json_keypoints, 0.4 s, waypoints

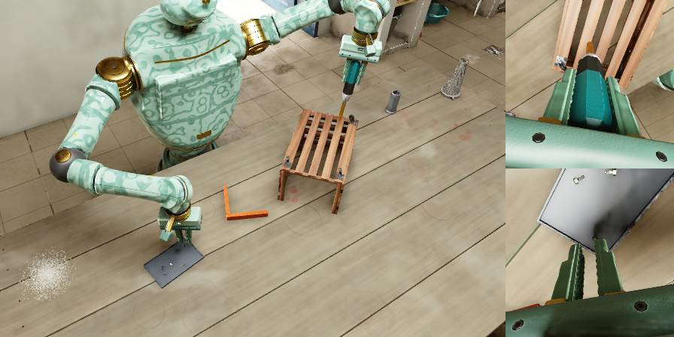R 525 -252 51, 0 2 -100, -55 -84 -1, 14. L 476 357 353, 0 -10 -99, -71 -70 7, 29. Base. Camera 1195 -448 1038, -59 37 -72, 53 85 1
{"right": {"points": [524.8, -254.1, 170.8, 533.9, -238.0, 51.1, 515.5, -266.0, 50.6]}, "left": {"points": [475.6, 369.2, 472.0, 458.1, 339.7, 354.4, 493.1, 374.1, 350.9]}, "base": [0.0, 0.0, 0.000]}

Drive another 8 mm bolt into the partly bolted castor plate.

{"right": {"points": [525.7, -255.5, 146.1, 535.3, -242.2, 26.0, 515.4, -269.3, 26.2]}, "left": {"points": [466.6, 406.9, 452.2, 458.8, 400.1, 332.2, 473.1, 414.2, 332.2]}, "base": [0.0, -0.1, 0.000]}
